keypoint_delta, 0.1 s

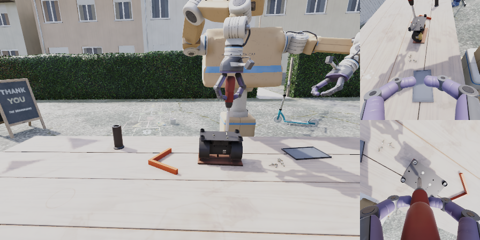R 173 128 671, -4 100 0, -90 -3 -43, 23, tips 0 -20 130, 0 19 130. L 546 132 750, -72 66 -20, -12 16 98, 12, tips 0 15 130, 0 -14 130. Base. Camera 366, -1 28 96, 100 2 0

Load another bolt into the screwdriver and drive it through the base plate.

R500502501487500493514501506t500514493i500478487 L500500500500500500500500500i500501501
